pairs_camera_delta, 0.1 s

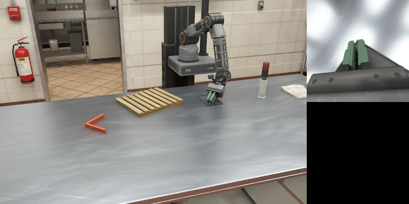R 329 -10 1554, -50 77 -39, -79 -23 57, 6. Base. Camera 638, -2 -92 -40

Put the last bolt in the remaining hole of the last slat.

position x=+0 y=+0 z=+0 rotation rx=+0.2 ry=+0.0 rz=+0.0 grip=-6 | base forward=+0 left=+0 turn_left=+0.0
